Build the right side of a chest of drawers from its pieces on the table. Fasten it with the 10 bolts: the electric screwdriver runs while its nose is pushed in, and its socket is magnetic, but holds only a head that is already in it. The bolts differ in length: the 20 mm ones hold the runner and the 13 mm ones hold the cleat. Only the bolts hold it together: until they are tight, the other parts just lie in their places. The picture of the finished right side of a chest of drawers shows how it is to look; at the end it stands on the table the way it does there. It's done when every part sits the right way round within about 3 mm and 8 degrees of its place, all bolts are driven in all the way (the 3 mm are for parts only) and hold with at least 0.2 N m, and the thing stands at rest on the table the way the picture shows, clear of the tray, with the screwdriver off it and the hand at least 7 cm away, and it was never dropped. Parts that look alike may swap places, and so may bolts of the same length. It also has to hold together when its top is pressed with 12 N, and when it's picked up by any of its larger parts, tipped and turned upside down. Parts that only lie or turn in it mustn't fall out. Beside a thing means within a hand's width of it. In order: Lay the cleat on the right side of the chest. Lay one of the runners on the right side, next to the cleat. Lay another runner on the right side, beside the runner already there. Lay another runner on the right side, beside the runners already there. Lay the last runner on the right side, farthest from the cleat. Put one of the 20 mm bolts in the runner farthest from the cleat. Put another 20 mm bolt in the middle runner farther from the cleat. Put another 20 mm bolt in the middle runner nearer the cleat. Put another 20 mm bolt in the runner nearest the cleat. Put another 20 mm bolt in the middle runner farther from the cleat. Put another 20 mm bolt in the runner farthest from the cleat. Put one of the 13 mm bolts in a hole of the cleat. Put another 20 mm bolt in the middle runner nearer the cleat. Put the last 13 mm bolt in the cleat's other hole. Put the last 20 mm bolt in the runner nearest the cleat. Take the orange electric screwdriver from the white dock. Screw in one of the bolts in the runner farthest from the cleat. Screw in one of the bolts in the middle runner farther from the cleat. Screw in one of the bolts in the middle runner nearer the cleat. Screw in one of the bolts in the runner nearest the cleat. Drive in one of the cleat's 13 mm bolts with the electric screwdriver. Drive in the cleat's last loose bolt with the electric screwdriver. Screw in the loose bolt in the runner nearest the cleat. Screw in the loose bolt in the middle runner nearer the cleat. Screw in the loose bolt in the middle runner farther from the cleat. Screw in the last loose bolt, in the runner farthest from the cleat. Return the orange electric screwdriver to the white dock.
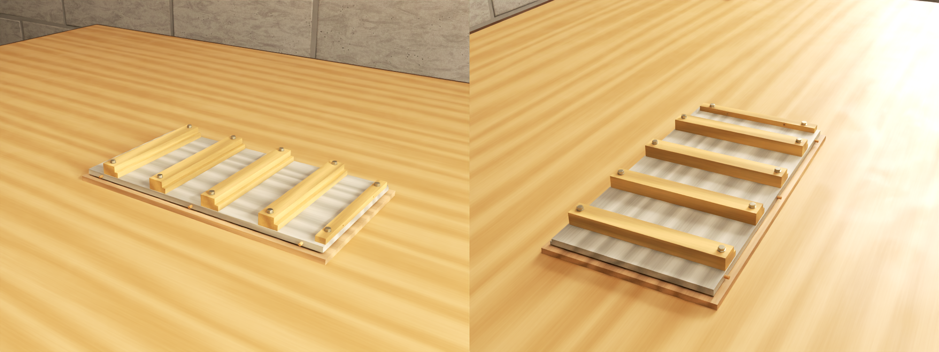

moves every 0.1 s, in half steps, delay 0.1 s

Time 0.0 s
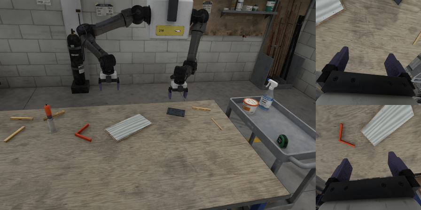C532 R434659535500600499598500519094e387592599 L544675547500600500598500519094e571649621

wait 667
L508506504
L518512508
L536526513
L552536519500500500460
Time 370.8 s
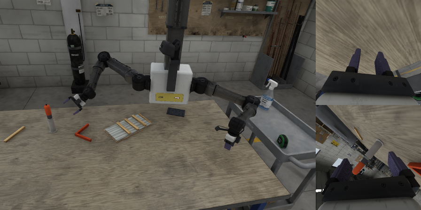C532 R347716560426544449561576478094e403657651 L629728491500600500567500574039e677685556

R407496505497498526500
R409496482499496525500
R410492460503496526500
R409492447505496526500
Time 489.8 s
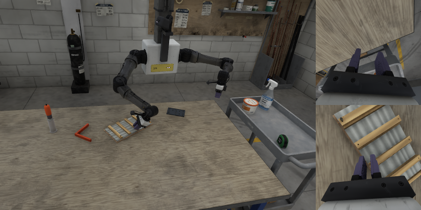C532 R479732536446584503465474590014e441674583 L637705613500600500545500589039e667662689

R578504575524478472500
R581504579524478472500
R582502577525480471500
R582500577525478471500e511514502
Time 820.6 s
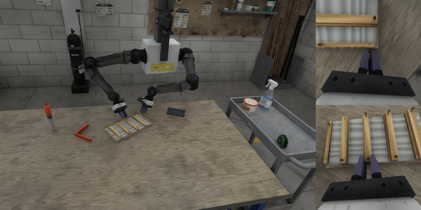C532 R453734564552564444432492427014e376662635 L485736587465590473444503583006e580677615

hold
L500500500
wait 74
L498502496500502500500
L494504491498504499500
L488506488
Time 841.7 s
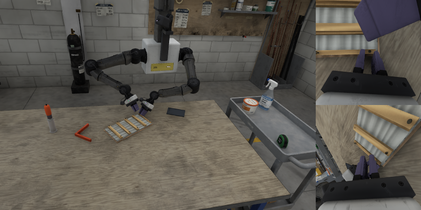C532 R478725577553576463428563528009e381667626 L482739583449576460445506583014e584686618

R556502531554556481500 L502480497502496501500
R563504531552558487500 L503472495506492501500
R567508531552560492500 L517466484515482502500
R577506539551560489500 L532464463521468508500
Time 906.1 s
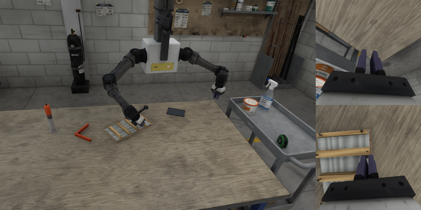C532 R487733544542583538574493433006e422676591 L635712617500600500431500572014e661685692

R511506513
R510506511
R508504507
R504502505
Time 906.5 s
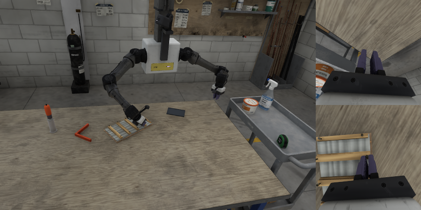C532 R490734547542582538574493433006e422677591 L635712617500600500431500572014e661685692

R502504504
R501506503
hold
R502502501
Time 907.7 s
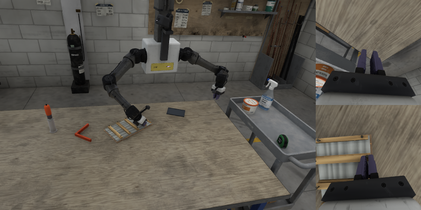C532 R490735547543581539574493433006e422678592 L635712617500600500431500572014e661685692

hold
hold
hold
hold
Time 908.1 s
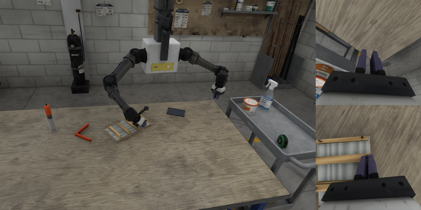C532 R490735547547577543574493433006e423679592 L635712617500600500431500572014e661685692

hold
hold
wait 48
R500500500502500497500
R500500500505500496500
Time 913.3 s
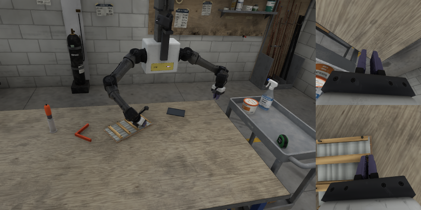C532 R490735547548576543574492433006e423679592 L635712617500600500431500572014e661685692

R500502500507500492500
R500502500510500487500
R499502502512500488500
R497504501511500490500
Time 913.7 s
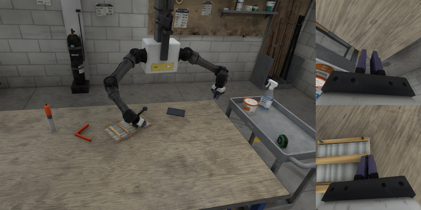C532 R490736547553570548573491432006e425682592 L635712617500600500430500572014e661685692

R499504502507498492500
R499504502505498496514
hold
R499502502500500500507
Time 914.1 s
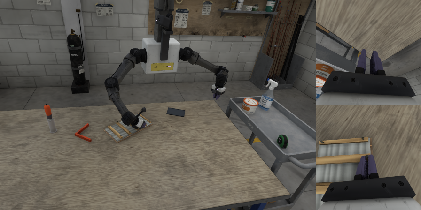C532 R490736547555566551573492432008e426683592 L635712617500600500430500572014e661685692

hold
R500500500500500500497
R500498500e498492496
R500494500
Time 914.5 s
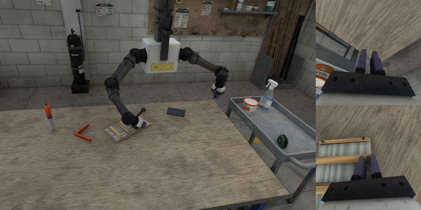C532 R490736547555566551573491432013e426683591 L635712617500600500431500572014e661685692

R504484500
R514472504
R529456506
R543442507
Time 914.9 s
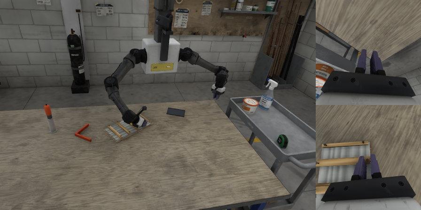C532 R493731548555566551573491432014e425680591 L635712617500600500431500572014e661685692

R551436508
R552438510
R541450509
R526466507
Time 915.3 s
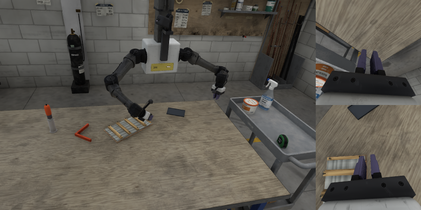C532 R503718550555566551573491432014e427676589 L635712617500600500430500572014e661685692

R512482503
hold
hold
hold
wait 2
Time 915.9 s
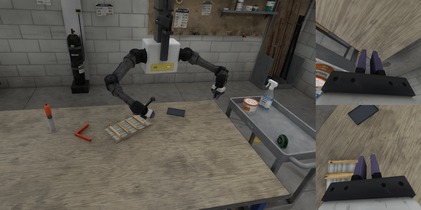C532 R505716550555566551573491432014e427675588 L635712617500600500431500572014e661685692

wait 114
B506500500
B516499500
B529497500
B541496500
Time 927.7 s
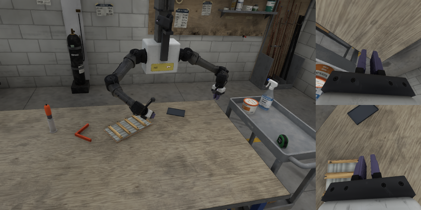C532 R505716547555566551573492432014e428675582 L636713614500600500430499572014e662685686

B551496500
B558495500
B563494500
B565495500
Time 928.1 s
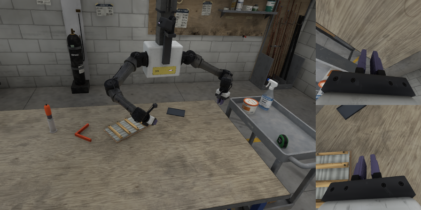C532 R510716525555566551573491432014e433675559 L641712591500600500430500572014e667685663

B566495500
B563494500
B557495500
B550496500
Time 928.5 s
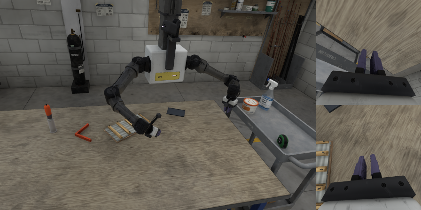C532 R515716497555566551573491432014e438675533 L646712563500600500430500572014e672685636

B540496500
B529497500
B517499500
hold
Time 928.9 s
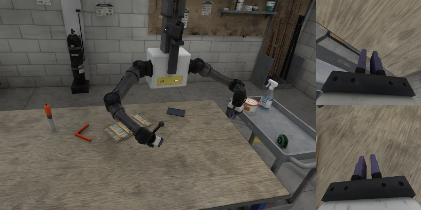C532 R518715481555566551573491432014e441675519 L649712548500600500431500572014e675685623

hold
hold
hold
hold
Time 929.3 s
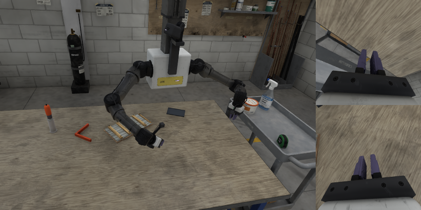C532 R518716482555566551573491432014e441675520 L649712549500600500431500572014e675685623

hold
hold
hold
hold
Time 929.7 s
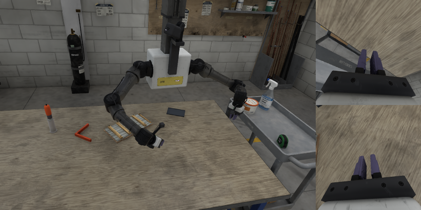C532 R518716481555566551573491432014e441675519 L649712548500600500430500572014e675685623

hold
hold
hold
hold
hold
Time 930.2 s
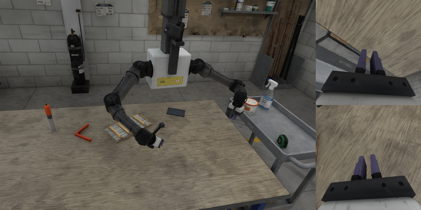C532 R518716481555566551573491432014e441675519 L649712548500600500431500572014e675685623

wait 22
R491500504
R479498508499500502500
R458494515495500504500
R438492521493500508500
R418490527492500509500
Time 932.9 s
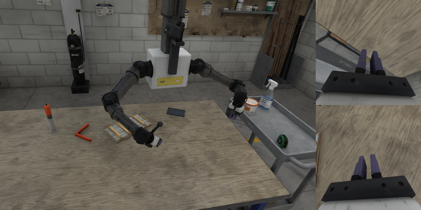C532 R512715483554568550573491432014e433673523 L649712548500600500430500572014e675685623

R408488533492498509523
R404488535492498509500
R405488534491500511540
R403488533489500510540
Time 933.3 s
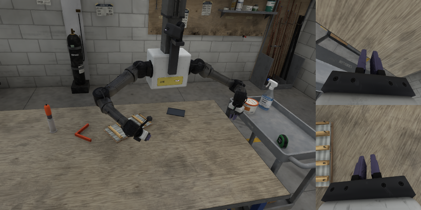C532 R493713490549575545574492433014e416669533 L649712548500600500430500572014e675685623

R403488533489500510540e433466557
R402488534492498509535
R402488534491498511500
R402490534491500511500
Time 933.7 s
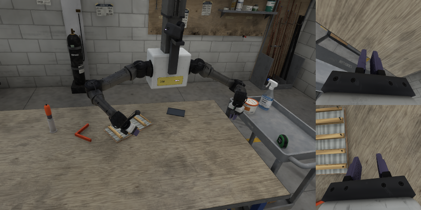C532 R472710498543581539575493434049e402662546 L649712548500600500430500572014e675685623

R401488536491500511500
R401488536492500509500
R402486534492500509500
R403486533491498511500
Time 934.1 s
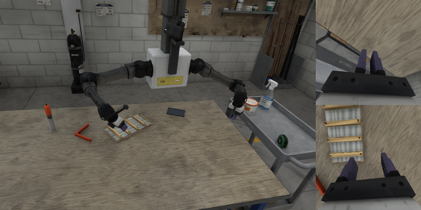C532 R451707505537587533575494434062e392656561 L649712548500600500430500572014e675685623

R403486533491498511500
R403488533491500511500
R404490535491500511500
R402490534491500511500e479480569
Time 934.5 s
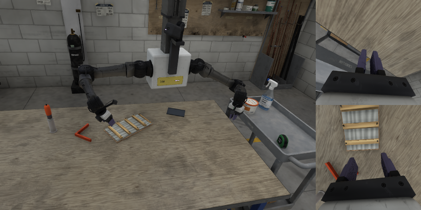C532 R430705512529592527576495435062e386650576 L649712548500600500430500572014e675685623

R401488532489500510500
R401486532489498510500
R402486534491498511500
R404488535491500511500e493484561
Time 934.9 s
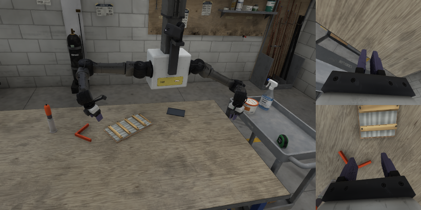C532 R409702520522595520577496436062e383645590 L649712548500600500430500572014e675686623

R402488534491500511500
R402486534491500511500
R400484533491500511500
R400486533491500511500
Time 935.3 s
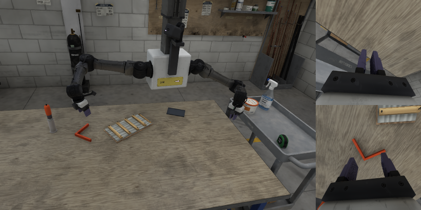C532 R389699527515598514577497436062e382642602 L649712548500600500430500572014e675686623

R400488533491500511500e501494540
R402488534489500510500
R403488533489500510500
R403488533491500511500
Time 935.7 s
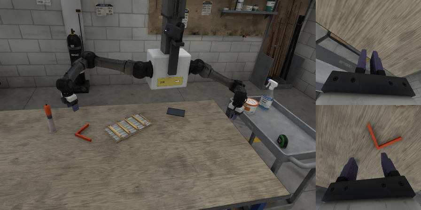C532 R367696534508599507577498437062e383640610 L649712548500600500431500572014e675686623

R407488530491500511500
R416494519492500509500
R428502508494500506500
R445510490497498505500
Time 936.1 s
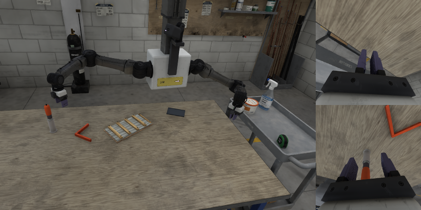C532 R348695540501600501577500437062e383640611 L649712548500600500430500572014e675686623

R461514479498500503500
R476514478499500502500
R487510483
hold
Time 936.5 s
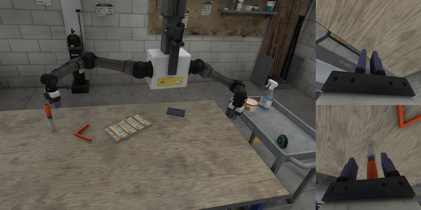C532 R340697537500600500578500437062e382642605 L649712548500600500430500572014e675686623

R499502497
hold
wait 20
R498500499
R494504494
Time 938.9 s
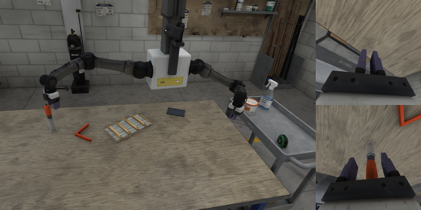C532 R340697536499600500578500437062e382642605 L649712548500600500430500572014e675686623

R491508488
R485512479
R480516471
R476518469
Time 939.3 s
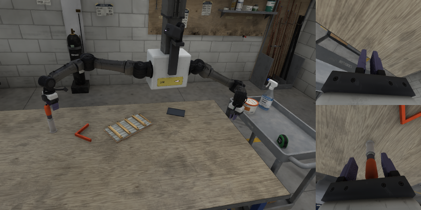C532 R337699533500600500578500437062e382644598 L649712548500600500430500572014e675686623

R480518471
R485514479
R491508488
R496502495
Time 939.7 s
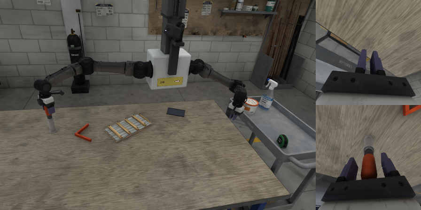C532 R334703527500600500578500437062e383647591 L649712548500600500430500572014e675686623

hold
R500500500
R500500500500500500460
R500500500500500500460
R500500500500500500460
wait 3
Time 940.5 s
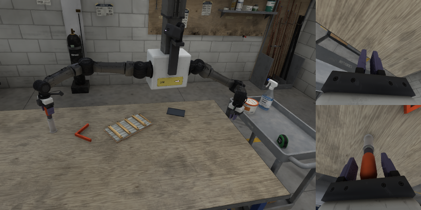C532 R333703527499600500578500437058e383647591 L649712548500600500430500572014e675686623

R500500500500500500460
R500500500500500500460
R500500500500500500464
hold
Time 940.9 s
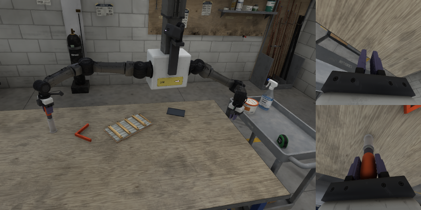C532 R333703527500600500578500437035e383647591 L649712548500600500430500572014e675686623

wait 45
R500494500
R500486500
R498470499
R498452499
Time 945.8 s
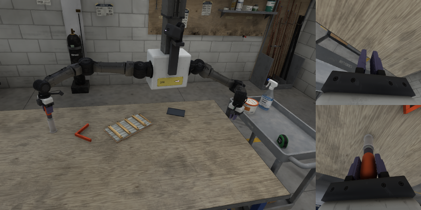C532 R334701527500600500578500437035e383647591 L649712548500600500431500572014e675686623

R498434499
R497424501
R499418502
R500414500
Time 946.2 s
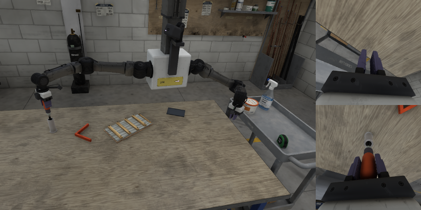C532 R333687527499600500578500437035e383644591 L649712548500600500431500572014e675686623

R500426500
R501446498
R500470500
R500488500
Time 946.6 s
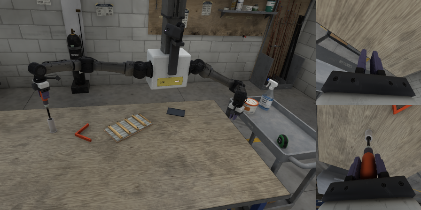C532 R333673527500600500578500437035e383643589 L649712548500600500430500572014e675686623

R500496500
hold
hold
hold
hold
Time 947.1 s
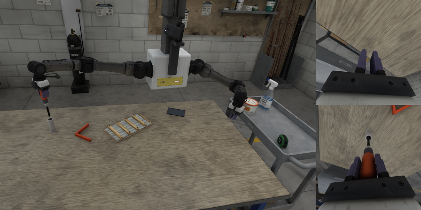C532 R334673527500600500578500437035e383643589 L649712548500600500431500572014e675686623

hold
R498490499 L500492500e499488502
R498480499 L500482500e499476502
R498468499 L498470499e499466502
R500460500 L498464499e500460500
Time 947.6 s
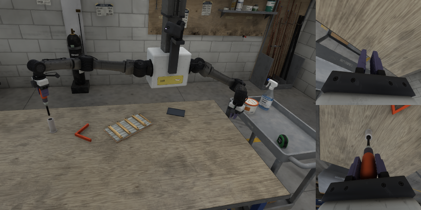C532 R333669527500600500578500437035e383639589 L649708548500600500431500572014e675682623

R500450500e498464499 L500452500e500450500
R500442500e498456499 L500444500e500442500
R500434500e500440500 L500434500e500436500
R498430499e500430500 L498432499e497430501
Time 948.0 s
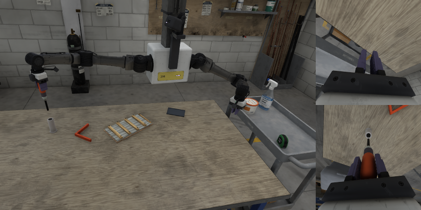C532 R334657527499600500578500437035e383628589 L649696548500600500430500572014e676670623

R498426499e497428501 L498430499e495426501
R498424499e496426502 L500426500e491424504
R500424500e495426504 L500426500e488422504
R500428500e492428505 L500430500e485424505
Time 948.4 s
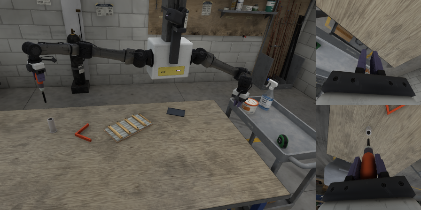C532 R334641527499600500578500437035e384613588 L649681548500600500430500572014e677655622

R498432499e491434506 L498436499e481430507
R498438499e490438505 L500440500e479436508
R498448499e489446507 L500448500e479442508
R498456499e488456509 L500458500e476452509
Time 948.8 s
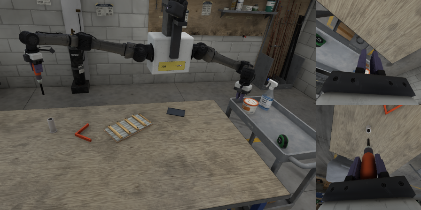C532 R334628527499600500578500437035e385600588 L649668548500600500430500572014e678642622

R498466499e486468508 L498468499e476462509
R498476499e489478507 L498480499e477474507
Re489488507 Le479486508
Le481494507
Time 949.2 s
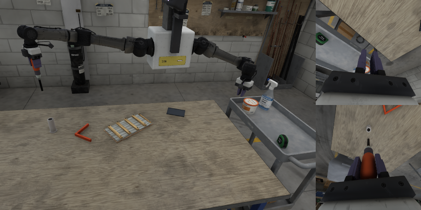C532 R333624527499600500578500437035e384595588 L649663548500600500431500572014e677637622

Re493502503
Le493498503
hold
hold
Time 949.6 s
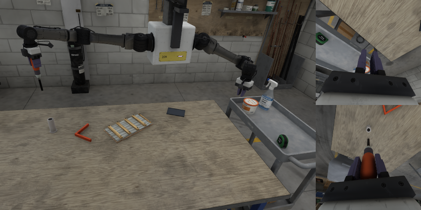C532 R333624527500600500578500437035e383596588 L649664548499600500431499572014e675637623

R500494500
hold
hold
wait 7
B499500499
